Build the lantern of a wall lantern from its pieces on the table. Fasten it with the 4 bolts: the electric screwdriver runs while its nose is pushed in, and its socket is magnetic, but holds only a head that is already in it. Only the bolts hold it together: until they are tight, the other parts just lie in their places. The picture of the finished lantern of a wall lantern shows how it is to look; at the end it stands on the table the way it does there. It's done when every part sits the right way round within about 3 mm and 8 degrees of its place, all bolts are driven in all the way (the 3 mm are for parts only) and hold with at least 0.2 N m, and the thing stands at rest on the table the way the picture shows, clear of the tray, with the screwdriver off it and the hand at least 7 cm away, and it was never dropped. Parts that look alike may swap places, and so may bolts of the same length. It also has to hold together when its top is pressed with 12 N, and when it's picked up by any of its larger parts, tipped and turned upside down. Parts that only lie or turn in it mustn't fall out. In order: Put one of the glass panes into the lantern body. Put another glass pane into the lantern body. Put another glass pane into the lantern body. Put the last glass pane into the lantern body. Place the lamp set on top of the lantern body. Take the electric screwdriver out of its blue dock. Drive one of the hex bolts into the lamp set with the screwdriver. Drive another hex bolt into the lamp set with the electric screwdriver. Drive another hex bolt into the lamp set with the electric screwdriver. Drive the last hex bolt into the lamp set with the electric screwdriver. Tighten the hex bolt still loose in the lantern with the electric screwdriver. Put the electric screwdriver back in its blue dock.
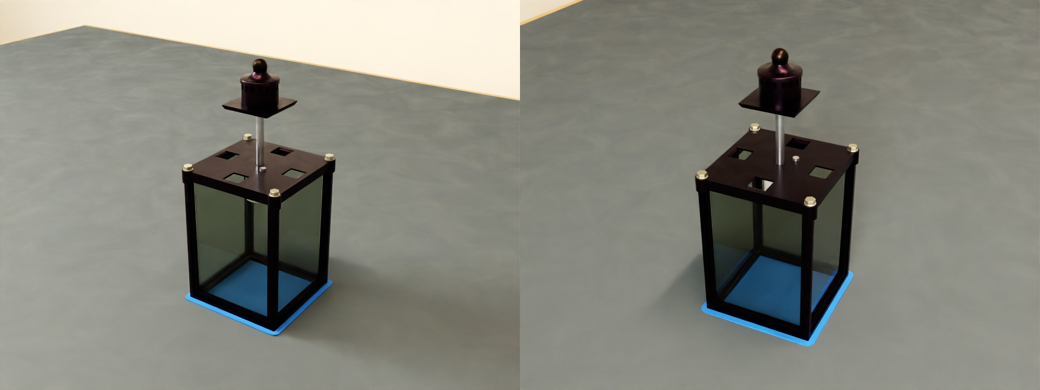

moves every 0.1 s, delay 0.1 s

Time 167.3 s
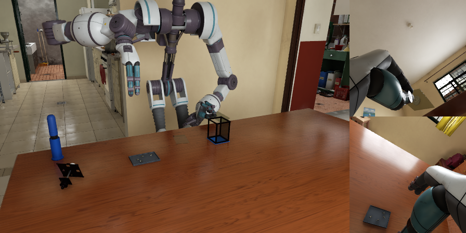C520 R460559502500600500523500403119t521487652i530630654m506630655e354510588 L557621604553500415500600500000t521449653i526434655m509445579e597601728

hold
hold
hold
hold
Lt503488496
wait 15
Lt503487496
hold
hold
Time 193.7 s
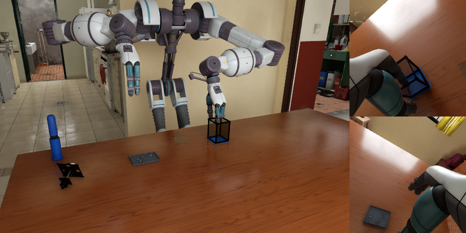C520 R460559502500600500523500403119t521487652i530630654m506630655e354510588 L548609550498598521459480589019t521469653i523414655m508446593e636538625

L501499497
L501499497
L501499498
hold
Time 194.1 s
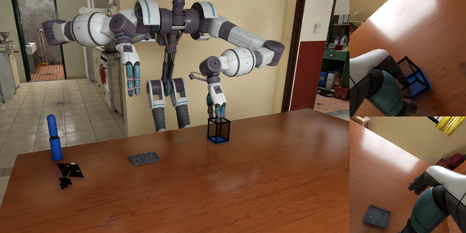C520 R460559502500600500523500403119t521487652i530630654m506630655e354510588 L549608549498598522459479589019t521469653i523415655m508446593e636538625

hold
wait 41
L500496499
L500491499
L500484498e502490497
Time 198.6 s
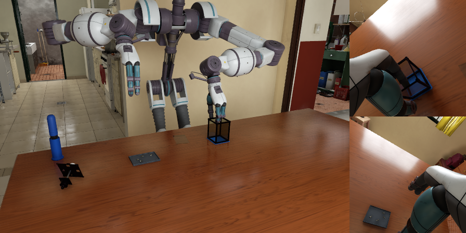C520 R460559502500600500523500403119t521487652i530630654m506630655e354510588 L549608549498598522459479589019t521469653i523415655m508446593e636538625

L500480498
L501477498
L500479500
L500483500
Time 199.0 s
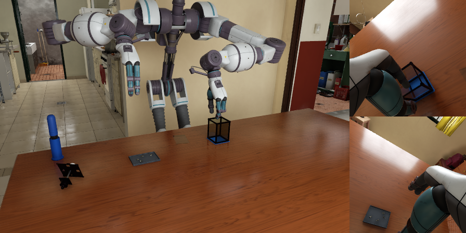C520 R460559502500600500523500403119t521487652i530630654m506630655e354510588 L549601548498598521459480589019t521469653i523415655m508446593e637534624

L500487499
L500494500
L500498500
hold
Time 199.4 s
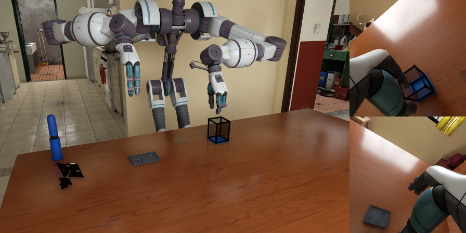C520 R460559502500600500523500403119t521487652i530630654m506630655e354510588 L549595548498598521459480589019t521469653i523415655m508446593e637532623

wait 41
Ri499500500m500498500
Ri497500500m500476498
Ri494500500m500446482
Ri493500499m502433454
Rm503451448
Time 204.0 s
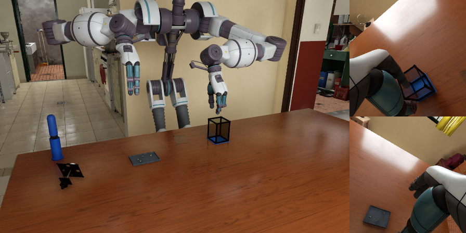C520 R460559502500600500523500403110t521486652i527630653m506604651e354510588 L549595548498598522459479589019t521469653i523415655m508446593e637532623

Rm502478462
hold
Rm500498492
Rm500500494
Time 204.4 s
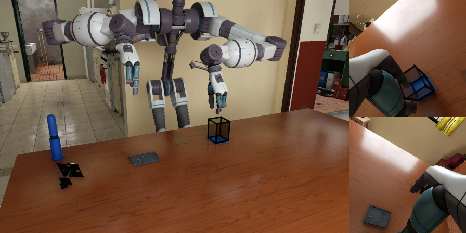C520 R460559502500600500523500403084t521486652i522626654m508555599e354510588 L549595548498598522459479589019t521469653i523415655m508446593e637532623

hold
hold
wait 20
R501501501500499500500t500501500i499498500 L502499501
R507508504500494500500t500505501i499494500 L510497503499500500500e509494507
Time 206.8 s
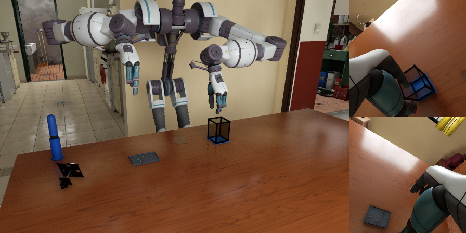C520 R460559502500600500523500403084t521486652i522626654m508555593e354510588 L549595548498598522459479589019t521469653i523415655m508446593e637532623

R514518507500487500500t500508501i500492500 L521494507498499500500
R523528510500481501500t500510501i500493499 L532490511498499500500
R528534512499477501500t500510500 L540488514498498500500
R534540513499474500500t500511500i500494499 L545485515498498500500e530485537
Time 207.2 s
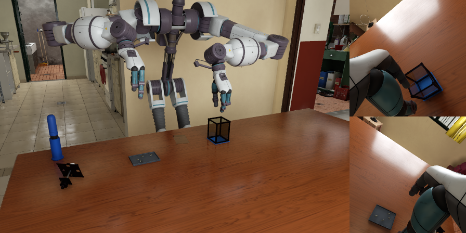C520 R464565505499600500538500408070t522494653i522614656m508555593e355512587 L556593551498598519458481589019t521469653i523415655m508446593e643530629

R535543512499472500500t500511500i500493500 L547485517498498500500
R535545512499471500500t500511500i500490500 L548483517498498499500
R534544512499471500500t500511500i500490500 L549484518498498499500e527483546
R534543513500472500500t500511500i500489500 L549483518497498500500
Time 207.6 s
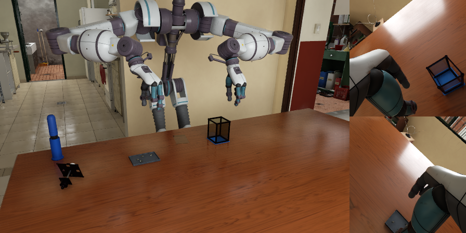C520 R478582510499600498570500428052t522508653i522606655m508555593e359521583 L574587557498599516456484588019t521469653i523415655m508446593e654524645

R536542514500472500500t499511500i500489500 L548483519497498500500
R537543515499472500500t500510500i501489500 L548484518498498500500e519483549
R537544515499471500500t500509500i501489500 L549484517498497499500
R536544514499471499500t500509500i501488500 L549485517498497499500
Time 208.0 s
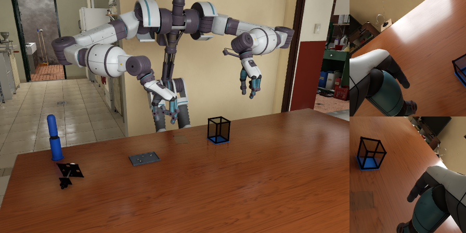C520 R492599515499600497592500461033t521521653i522593655m508555593e368533578 L594580565498599512454488588019t521469653i523415655m508446593e663517665

R534544514499472500500t500509500i501489500e531527484 L549487519498498500500e512484551
R529537512499476500500t500510500i500495500 L549485519497498500500
R524528510499480500500t500502500 L548484519497498499500
R517519507500486499500t501504499i501492498m500500499 L547485519497498499500
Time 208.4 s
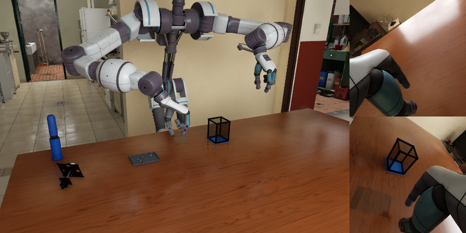C520 R506616521501600495600499498016t521531653i523580655m508555593e381543572 L613574572498600508451492587019t521469653i523415655m508446593e668511686

R512513505500491500500t501511497i502484496m501499496 L548485517497498499500
R505506502500496500500t502519495i504479494 L548484517497497499500
R502502501500498500500i502486495m500500496 L547484517
Rt501508498i501495498m500500496 L547484517498498500500
